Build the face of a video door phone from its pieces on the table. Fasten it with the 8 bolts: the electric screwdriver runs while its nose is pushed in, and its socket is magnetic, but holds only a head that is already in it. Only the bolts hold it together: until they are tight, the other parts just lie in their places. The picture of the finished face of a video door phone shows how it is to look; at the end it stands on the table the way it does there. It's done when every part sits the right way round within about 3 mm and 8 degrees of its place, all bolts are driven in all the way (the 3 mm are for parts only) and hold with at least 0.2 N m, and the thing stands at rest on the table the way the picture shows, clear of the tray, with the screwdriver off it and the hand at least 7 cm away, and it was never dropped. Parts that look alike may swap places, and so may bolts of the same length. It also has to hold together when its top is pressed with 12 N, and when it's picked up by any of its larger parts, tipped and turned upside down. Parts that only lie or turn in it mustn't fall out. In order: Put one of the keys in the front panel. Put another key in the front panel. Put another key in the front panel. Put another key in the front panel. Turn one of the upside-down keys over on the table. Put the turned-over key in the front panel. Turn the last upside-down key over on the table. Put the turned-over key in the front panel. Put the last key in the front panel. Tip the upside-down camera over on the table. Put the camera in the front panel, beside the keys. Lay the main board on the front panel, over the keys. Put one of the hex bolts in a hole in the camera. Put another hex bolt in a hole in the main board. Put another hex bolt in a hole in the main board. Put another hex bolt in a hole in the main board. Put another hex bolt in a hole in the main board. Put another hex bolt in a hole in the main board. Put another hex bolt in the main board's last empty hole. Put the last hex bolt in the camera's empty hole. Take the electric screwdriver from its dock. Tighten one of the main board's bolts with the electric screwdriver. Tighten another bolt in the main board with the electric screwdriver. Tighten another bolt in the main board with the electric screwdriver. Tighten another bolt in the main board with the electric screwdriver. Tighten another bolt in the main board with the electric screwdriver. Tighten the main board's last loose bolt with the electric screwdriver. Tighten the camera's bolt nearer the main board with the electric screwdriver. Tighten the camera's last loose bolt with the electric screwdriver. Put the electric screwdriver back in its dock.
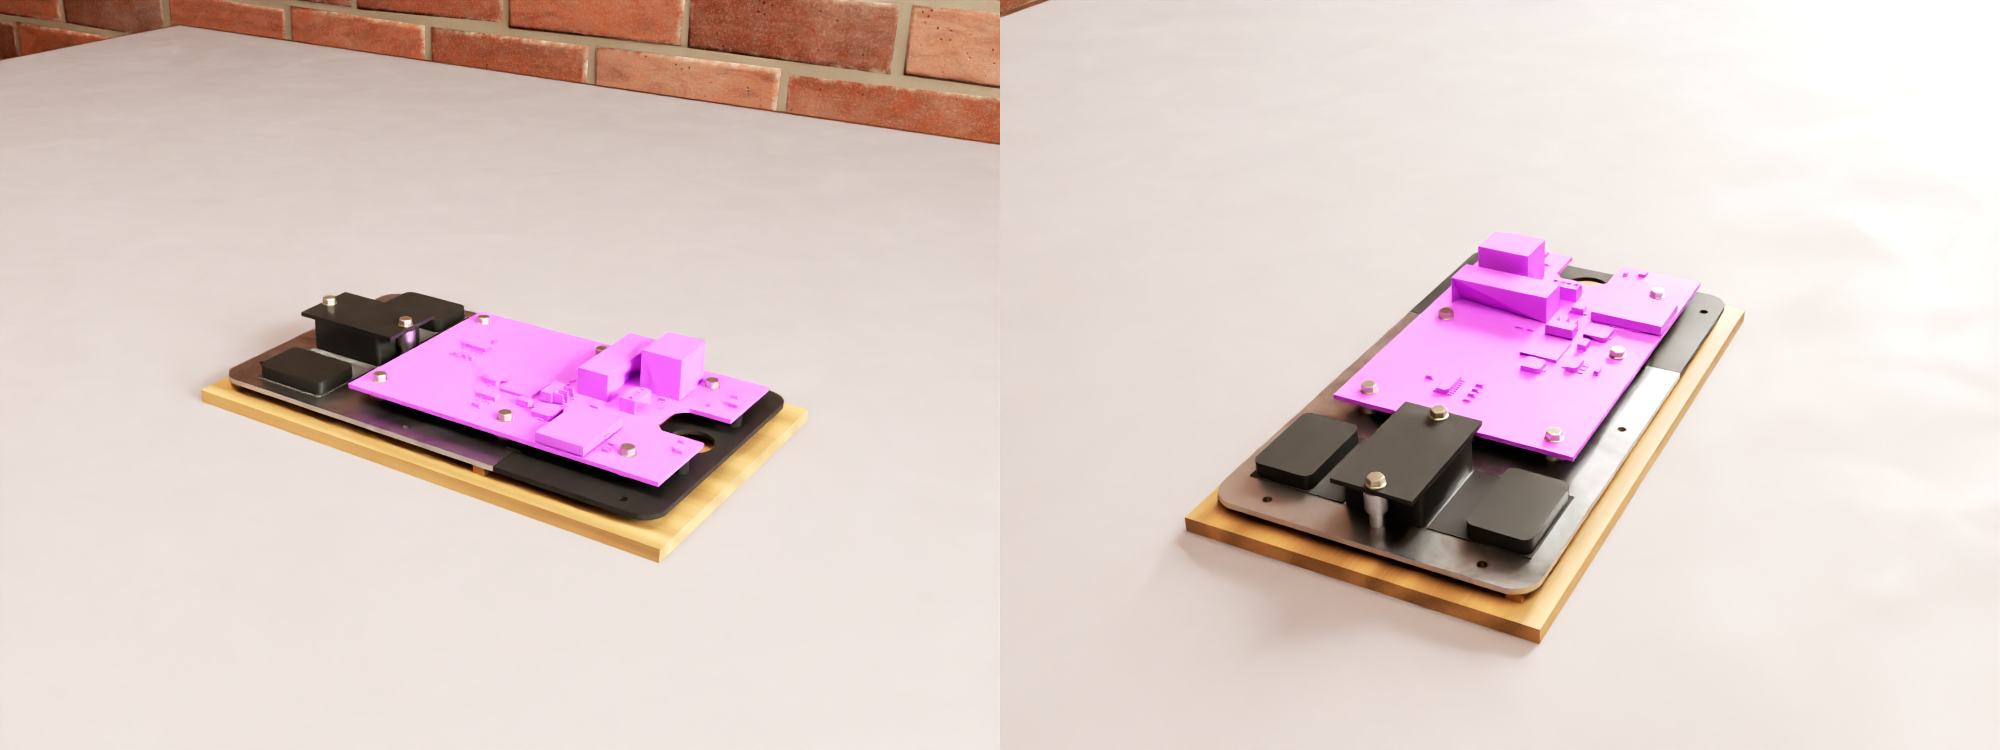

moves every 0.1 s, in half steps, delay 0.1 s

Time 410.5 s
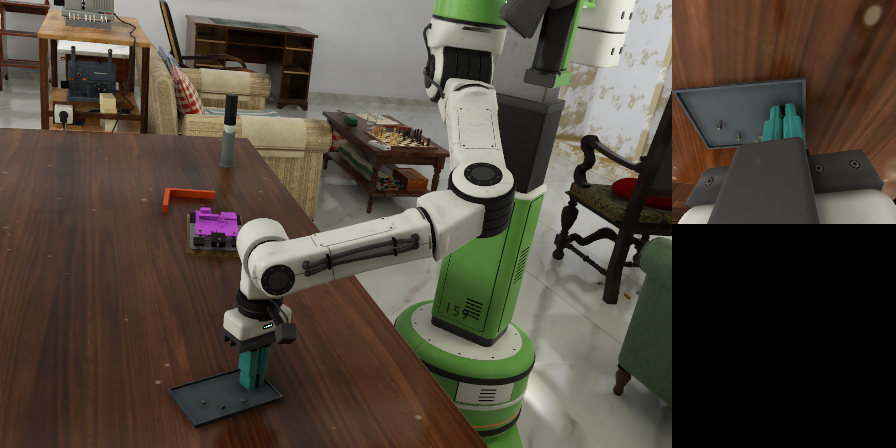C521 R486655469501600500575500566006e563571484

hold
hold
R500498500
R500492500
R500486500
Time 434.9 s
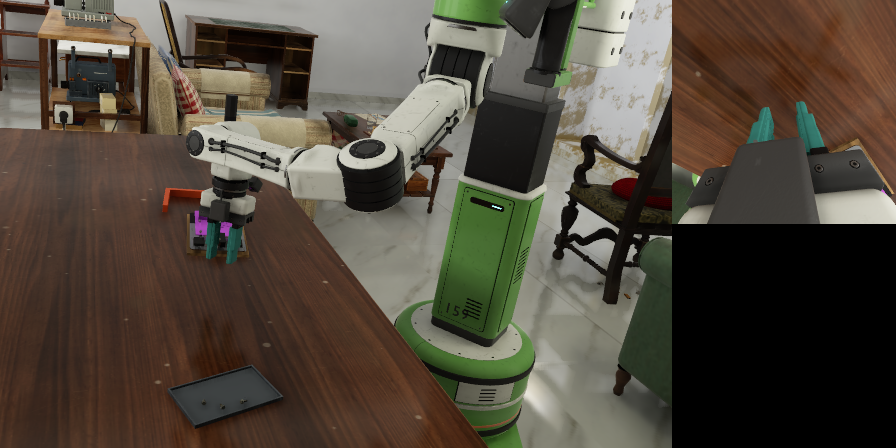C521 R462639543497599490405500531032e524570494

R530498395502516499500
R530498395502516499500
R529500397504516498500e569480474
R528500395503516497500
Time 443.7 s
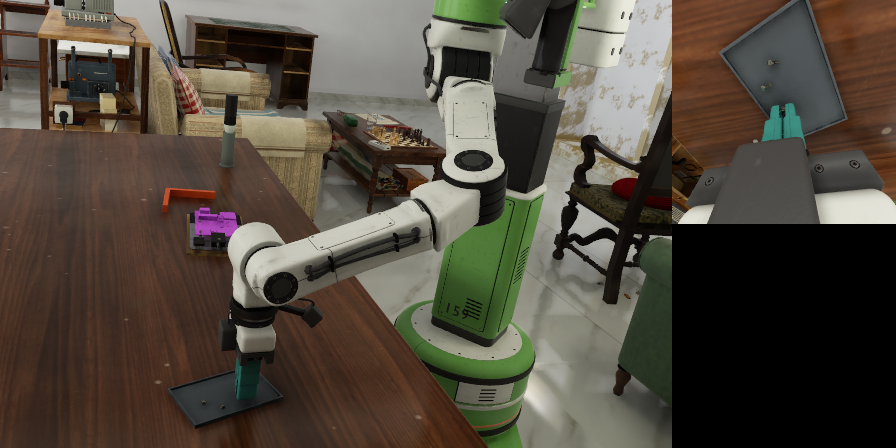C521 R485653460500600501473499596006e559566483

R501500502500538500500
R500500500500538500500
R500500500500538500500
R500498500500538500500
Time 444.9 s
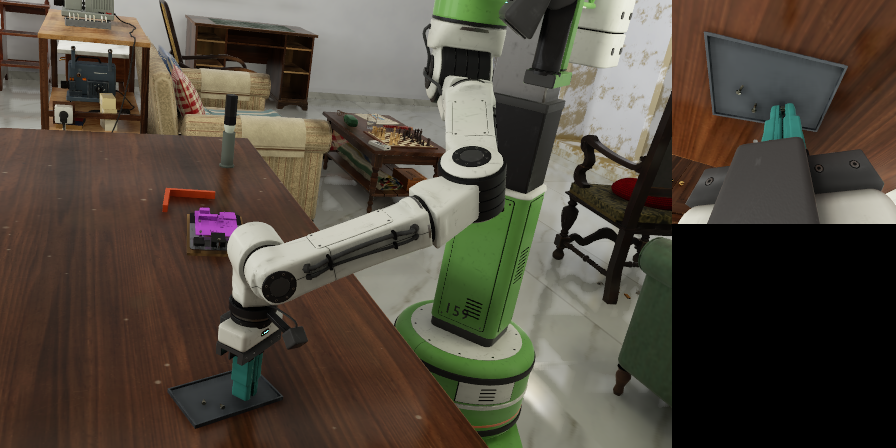C521 R484653460500600500555500584006e558565482

R499498503500538500500
R500498500500536500500e497492497
R499498498500536500500
R500502500500532500500
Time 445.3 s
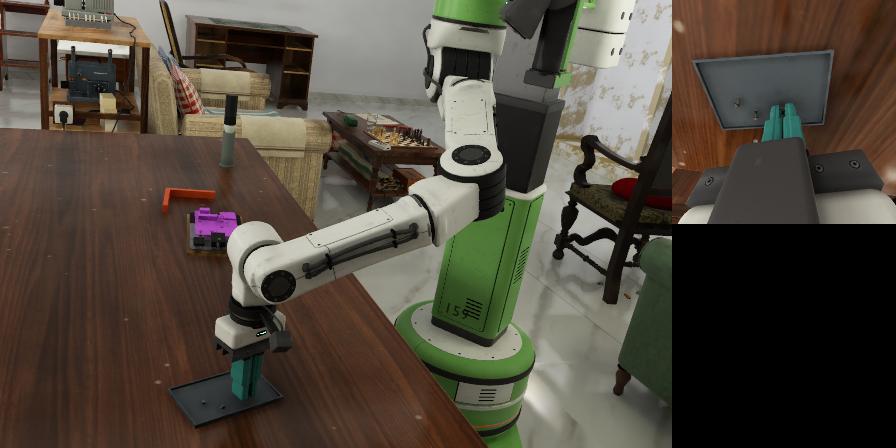C521 R484653460500600500576500565006e558564482

R501504502500524500500
R500506500500514500500
R500508500500506500500
R500508500
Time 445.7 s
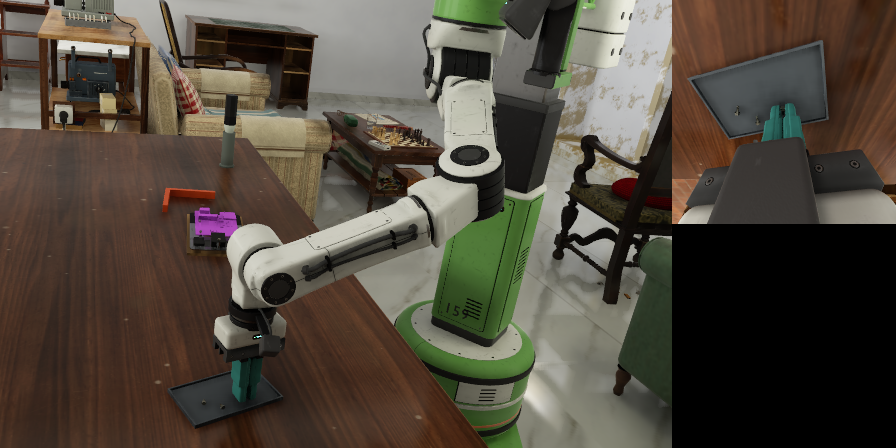C521 R484654460500600500585500553006e558565482

R500504500
R500502500
hold
hold
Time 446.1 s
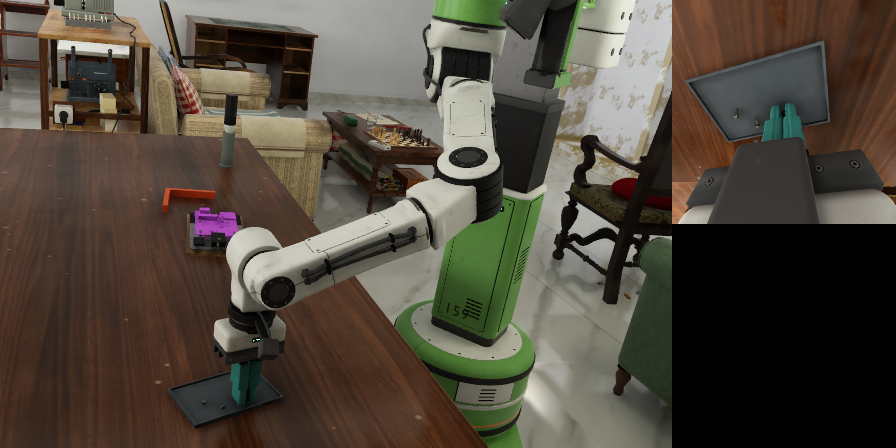C521 R484655460500600500585500553006e558565482

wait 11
R500500500500500500514
R500500500500500500506
hold
hold
hold
hold
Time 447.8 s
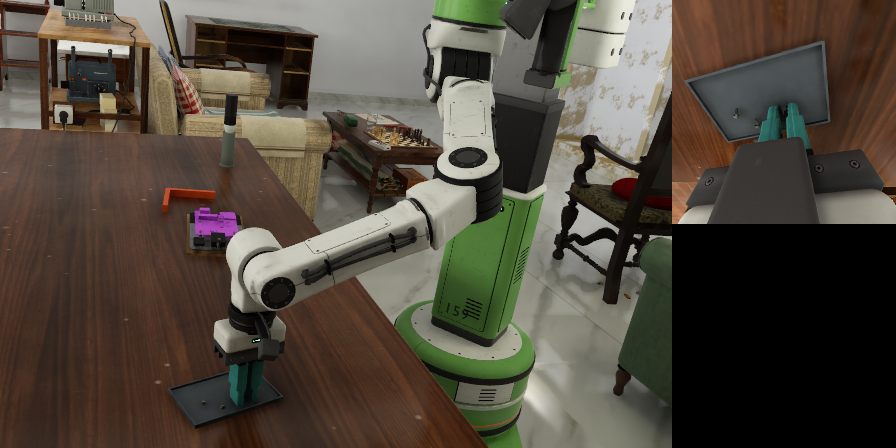C521 R484655460500600500585500553012e557565482

R501498502
R501494502
R500488500
R500480500494500496500
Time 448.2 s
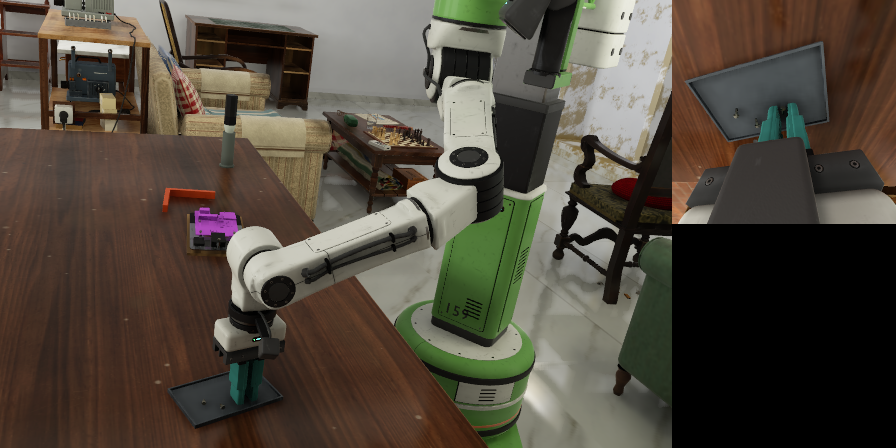C521 R484655460500600500585500553012e558565482

R500476500488500492500
R499476503479500487500
R499478503471500482520e461454495
R499482503460500476500
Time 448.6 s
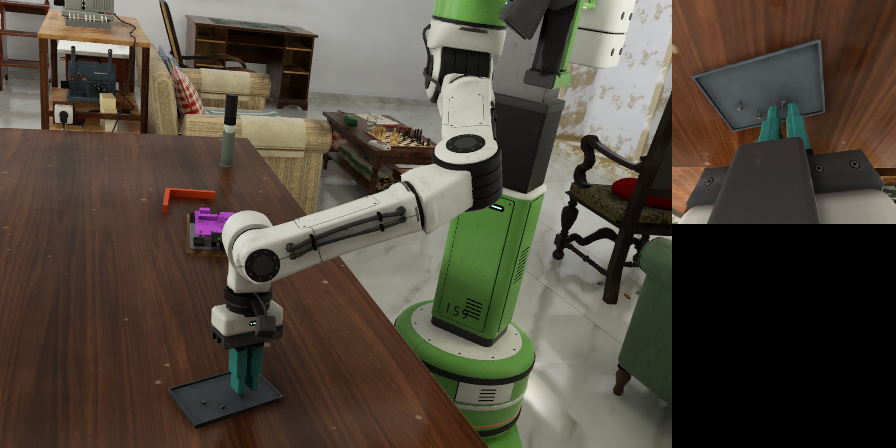C521 R484650460507599489585500553012e556560481

R498486501453500470500
R499490503449500467500
R499490503448500468500
R499492503448500468500
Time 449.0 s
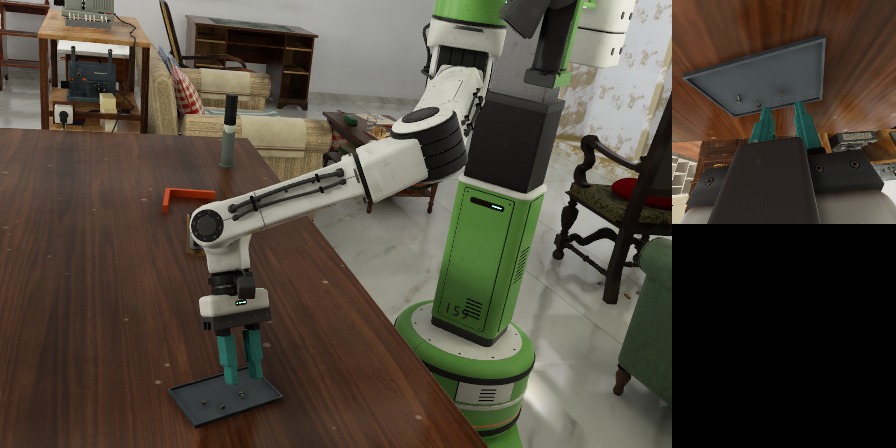C521 R484647460528586457585499553032e540553482

R498494501450500469500e400512546
R499496503454500472500
R499496503461500475500
R501498502473500481500
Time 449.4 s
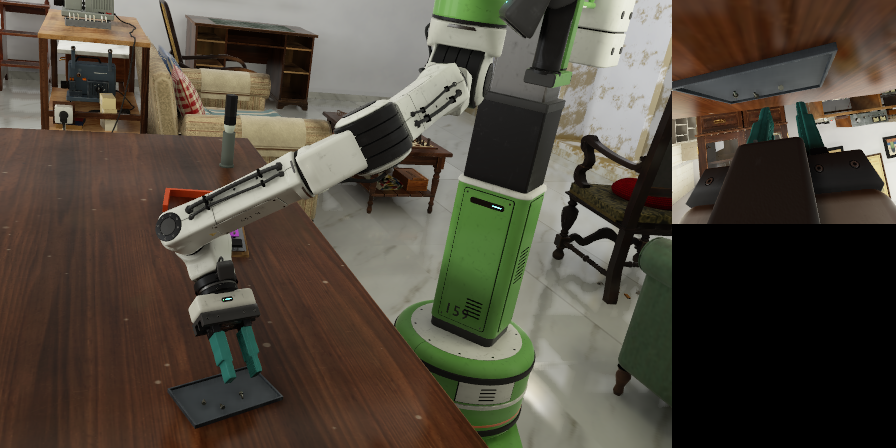C521 R483646460543558431585500553032e521555491

R501498502482500488500
R501500502491500495500
hold
hold
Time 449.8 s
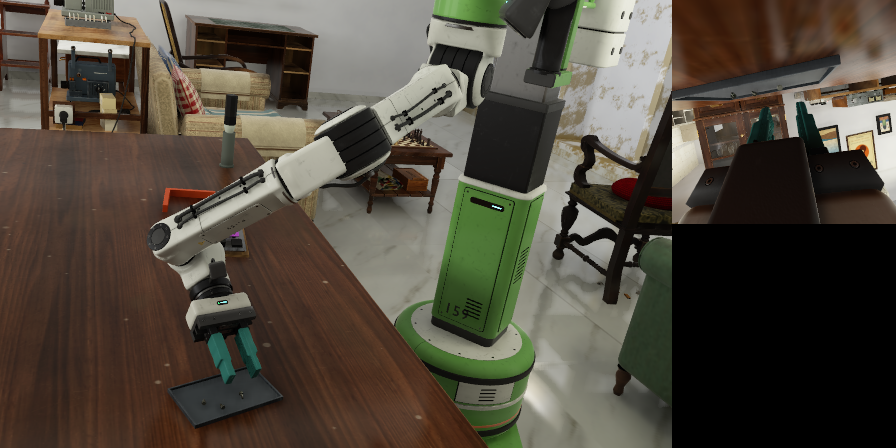C521 R483646460547547425585499553032e514559496

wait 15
R500500500500502500480
R502504499500506500500
R502506499500510500500
R502510499500514500500
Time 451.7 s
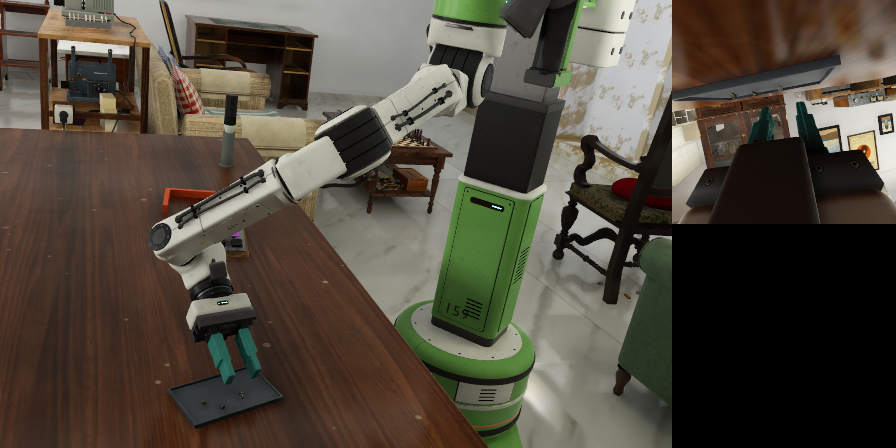C521 R483646460546547425586499551032e514559496

R499514498500516500500
R501514497500516500500
R502512499500512500500
R502510499
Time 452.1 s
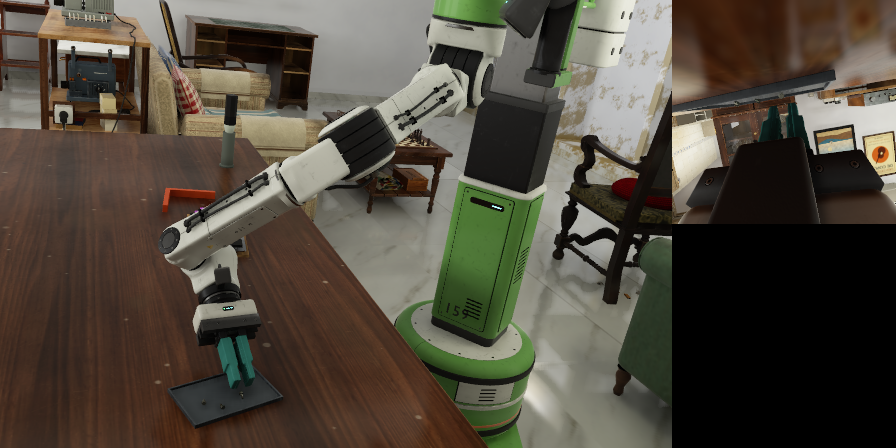C521 R483649460537547420591499542012e515559495

R501510502500502500500
R500510500
R500508500
R500506500
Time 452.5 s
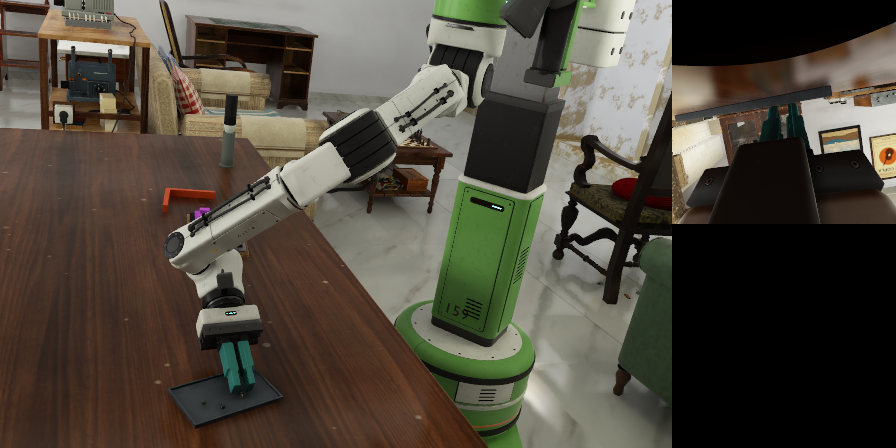C521 R484651460535547419592499539012e516560495

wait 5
R500502500500500500488
hold
hold
hold
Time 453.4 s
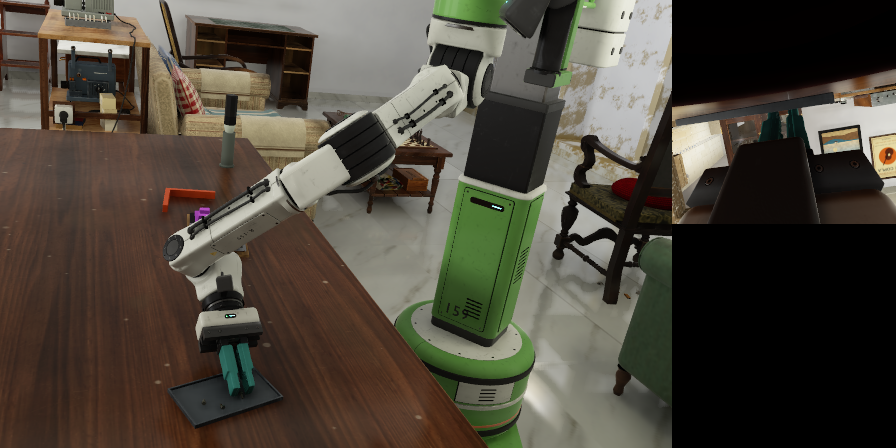C521 R483652460535547419592499539012e515561496

hold
hold
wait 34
R500498500
R501494502
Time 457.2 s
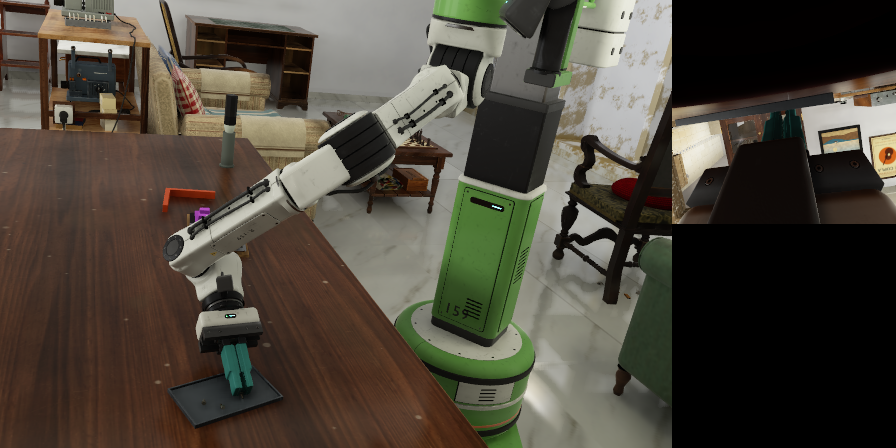C521 R484652460535547419592499539006e515561496

R500484504
R498472512505496502500
R495464526510488504500e504466488
R495458545516480508500
